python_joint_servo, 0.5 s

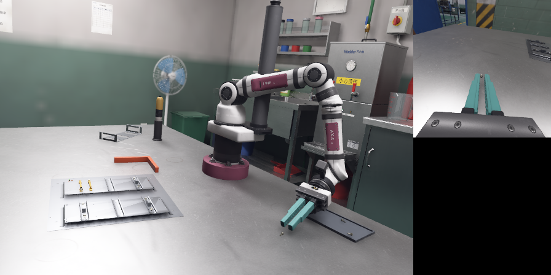R joints -106 67 99 -103 82 -38, 119 410 23, 91 17 -38, 18 -98 0, 10. Camera 711 862 376, -57 -79 -22, -82 56 10
arm.servo_j([-1.844, 1.168, 1.732, -1.802, 1.430, -0.665])
arm.gripper.move(0.010)

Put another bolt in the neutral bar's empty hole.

arm.servo_j([-1.806, 1.205, 1.713, -1.850, 1.423, -0.651])
